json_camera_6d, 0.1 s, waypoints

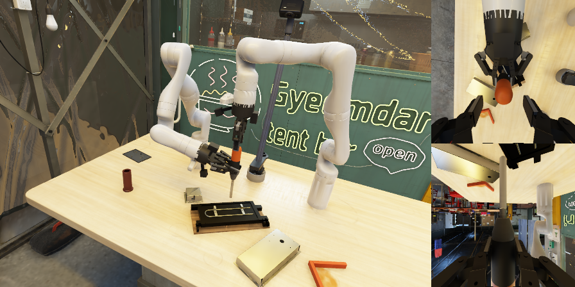R 69 91 928, 90 41 -10, 27 -38 89, 34. L 81 -6 881, -9 91 42, 27 -38 88, 67. Camera 1484, 8 -91 -42
{"right": {"position": [0.069, 0.091, 0.928], "rotation": [-0.331, 0.827, 0.455, 0.269, -0.379, 0.885], "gripper": 0.034}, "left": {"position": [0.081, -0.006, 0.881], "rotation": [-0.959, -0.190, 0.212, 0.271, -0.379, 0.885], "gripper": 0.067}}

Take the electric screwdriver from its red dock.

{"right": {"position": [0.068, 0.091, 0.928], "rotation": [-0.333, 0.828, 0.451, 0.264, -0.378, 0.888], "gripper": 0.000}, "left": {"position": [0.077, 0.033, 0.899], "rotation": [-0.959, -0.192, 0.211, 0.270, -0.379, 0.885], "gripper": 0.067}}
